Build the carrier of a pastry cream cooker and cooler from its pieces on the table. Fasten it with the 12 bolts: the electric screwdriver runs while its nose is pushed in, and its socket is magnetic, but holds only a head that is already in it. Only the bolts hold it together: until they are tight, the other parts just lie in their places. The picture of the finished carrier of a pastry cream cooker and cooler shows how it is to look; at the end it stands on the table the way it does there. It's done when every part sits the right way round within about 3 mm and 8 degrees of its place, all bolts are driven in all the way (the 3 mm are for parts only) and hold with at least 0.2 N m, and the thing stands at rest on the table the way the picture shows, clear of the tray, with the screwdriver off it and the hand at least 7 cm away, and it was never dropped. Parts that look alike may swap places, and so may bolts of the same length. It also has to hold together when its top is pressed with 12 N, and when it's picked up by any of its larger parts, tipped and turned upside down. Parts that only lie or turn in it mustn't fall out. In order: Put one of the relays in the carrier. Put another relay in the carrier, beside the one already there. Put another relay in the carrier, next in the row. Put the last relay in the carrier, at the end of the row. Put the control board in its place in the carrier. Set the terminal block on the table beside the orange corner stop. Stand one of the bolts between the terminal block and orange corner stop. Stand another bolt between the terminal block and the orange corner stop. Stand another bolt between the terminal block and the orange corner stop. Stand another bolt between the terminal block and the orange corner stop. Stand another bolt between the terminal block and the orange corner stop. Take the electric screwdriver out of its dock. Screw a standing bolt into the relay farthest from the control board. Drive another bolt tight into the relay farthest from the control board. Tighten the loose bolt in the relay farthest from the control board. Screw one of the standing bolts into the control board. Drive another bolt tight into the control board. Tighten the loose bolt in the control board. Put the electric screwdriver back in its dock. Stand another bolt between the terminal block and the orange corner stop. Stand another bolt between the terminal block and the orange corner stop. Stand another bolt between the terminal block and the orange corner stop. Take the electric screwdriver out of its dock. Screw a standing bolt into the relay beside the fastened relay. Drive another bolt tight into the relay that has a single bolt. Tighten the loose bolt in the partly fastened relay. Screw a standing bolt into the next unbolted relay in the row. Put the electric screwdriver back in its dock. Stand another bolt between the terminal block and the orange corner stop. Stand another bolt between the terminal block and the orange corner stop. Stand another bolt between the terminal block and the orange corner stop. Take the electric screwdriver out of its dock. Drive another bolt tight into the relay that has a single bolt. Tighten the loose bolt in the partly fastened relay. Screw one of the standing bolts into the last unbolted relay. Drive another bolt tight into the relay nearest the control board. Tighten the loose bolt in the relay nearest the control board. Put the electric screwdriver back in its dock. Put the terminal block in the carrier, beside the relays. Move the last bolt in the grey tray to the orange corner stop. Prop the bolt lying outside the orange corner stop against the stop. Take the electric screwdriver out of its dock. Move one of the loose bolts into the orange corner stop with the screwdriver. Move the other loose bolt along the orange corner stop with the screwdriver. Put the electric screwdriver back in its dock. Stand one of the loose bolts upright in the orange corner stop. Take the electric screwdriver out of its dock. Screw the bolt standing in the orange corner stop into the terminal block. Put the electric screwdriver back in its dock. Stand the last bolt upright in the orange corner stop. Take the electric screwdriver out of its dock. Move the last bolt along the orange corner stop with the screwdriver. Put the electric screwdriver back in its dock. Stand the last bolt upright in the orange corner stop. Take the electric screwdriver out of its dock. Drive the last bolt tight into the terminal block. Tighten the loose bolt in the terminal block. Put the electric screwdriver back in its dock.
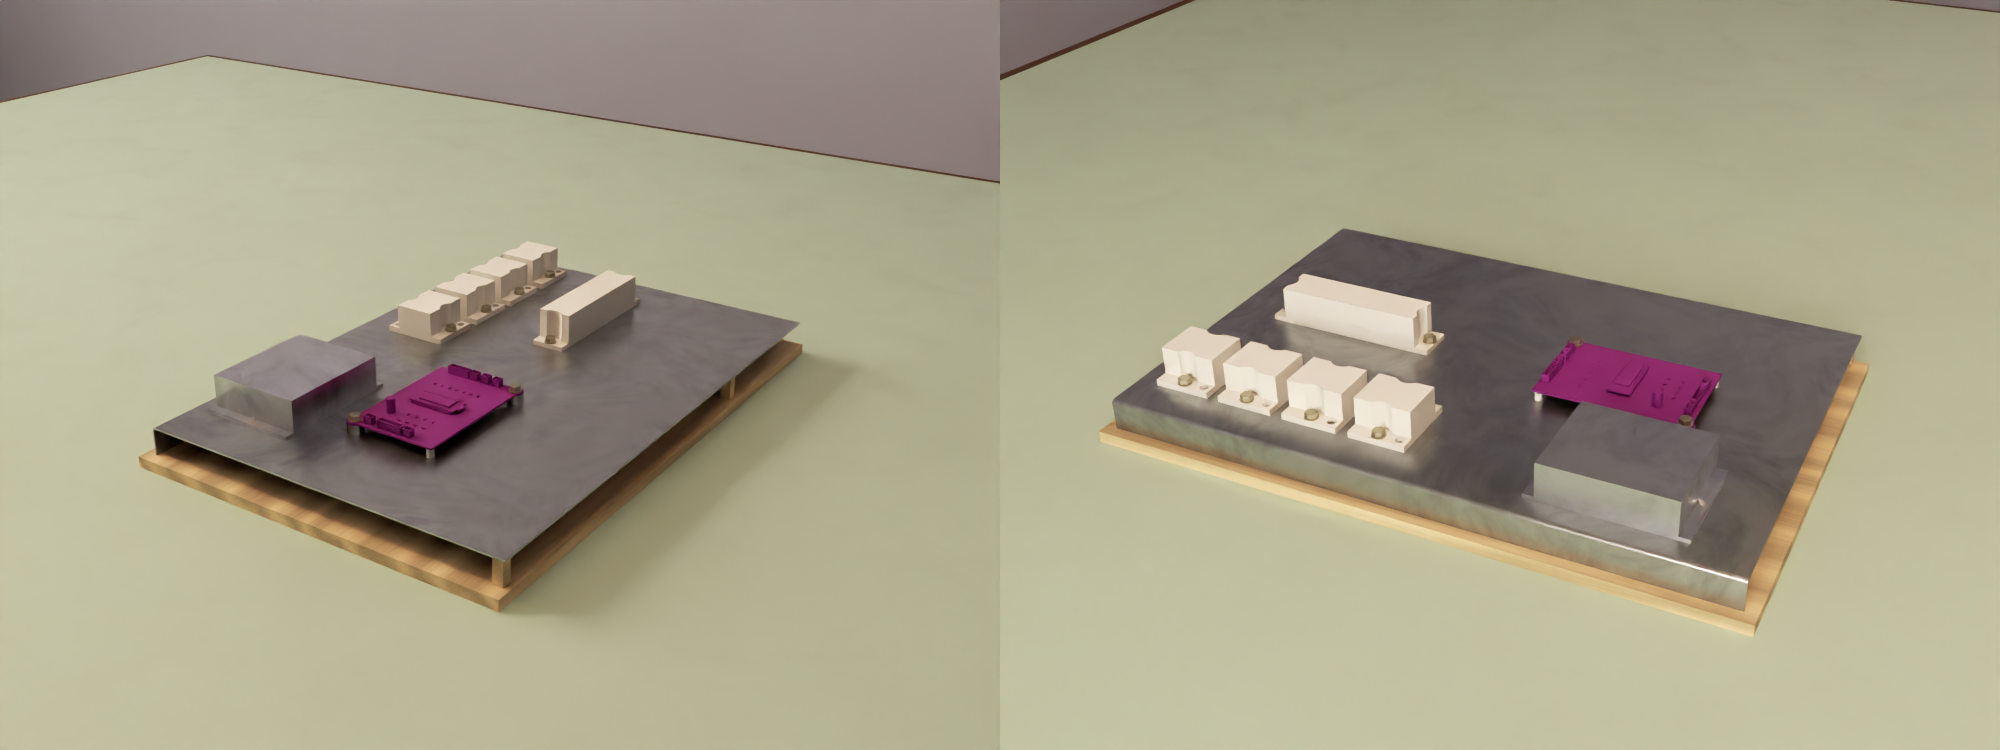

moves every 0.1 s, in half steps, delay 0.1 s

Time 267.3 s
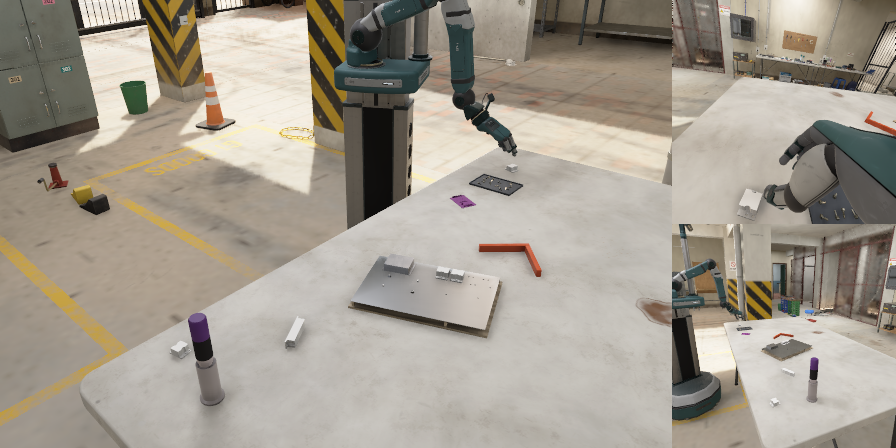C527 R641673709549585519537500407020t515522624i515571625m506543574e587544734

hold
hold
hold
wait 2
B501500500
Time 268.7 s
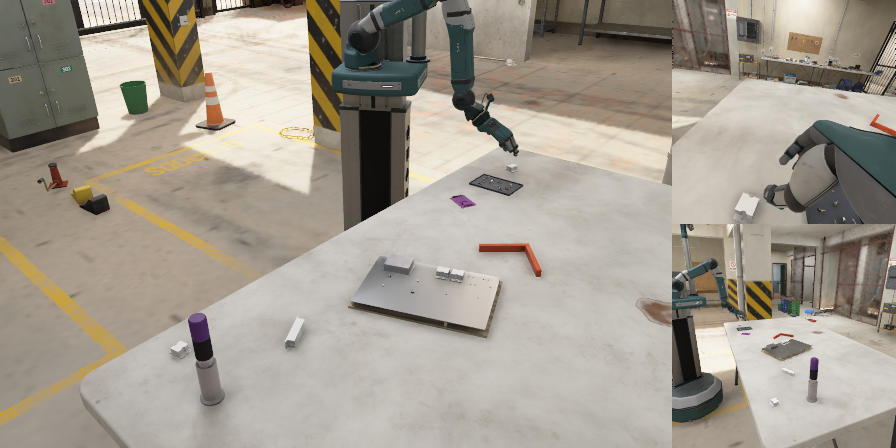C527 R643673708547585523543500410020t515522624i515571625m506543574e586544728

R519500529500492500500 B500500534
R502500506500498500500 B500500519
R485500476500506500500
R479500461500510500500
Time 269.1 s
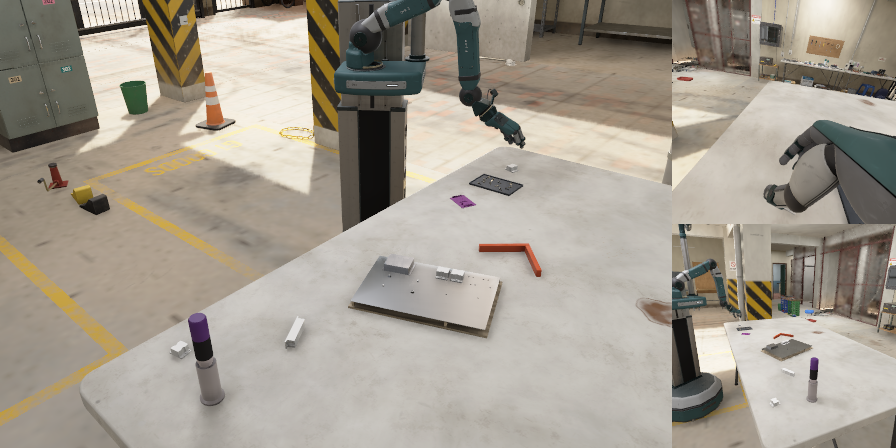C527 R651673721545585528553500415020t515522624i515571625m506543574e592544737

R484500467500508500500
R492500483
R495500494
hold
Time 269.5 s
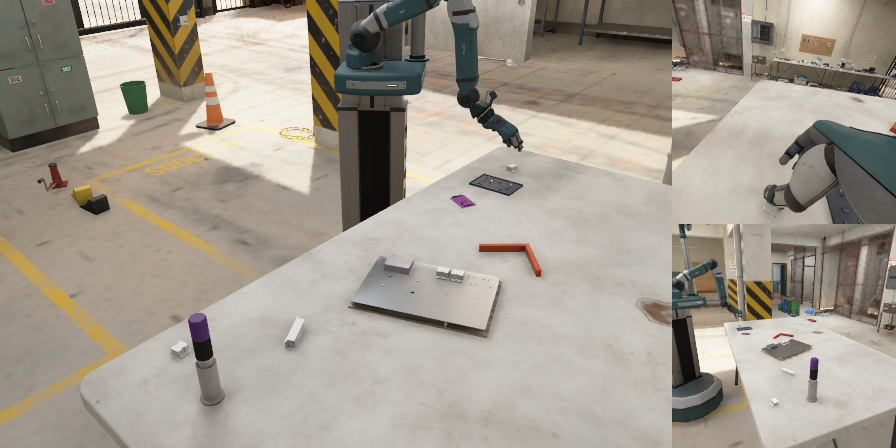C527 R648673716546585526549500413020t515522624i515571625m506543574e590544733

R499498498
hold
hold
hold
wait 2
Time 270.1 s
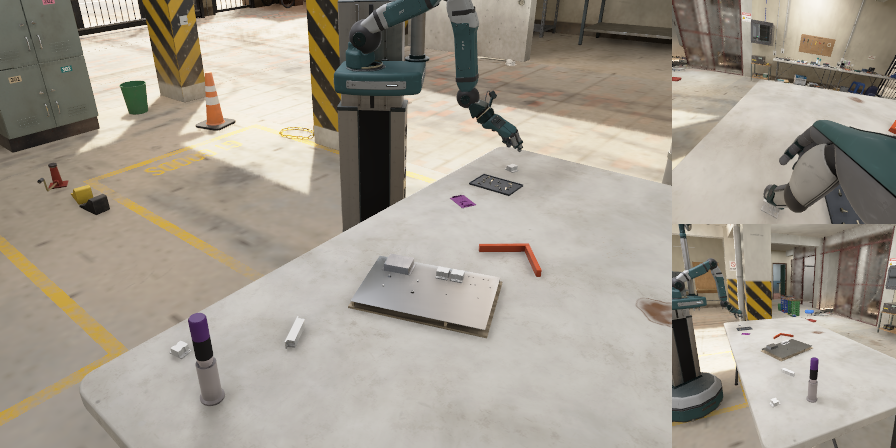C527 R648673715546585526549500413020t515522624i515571625m506543574e590544733

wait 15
R500508500
R499528498
R499548498
R499554498
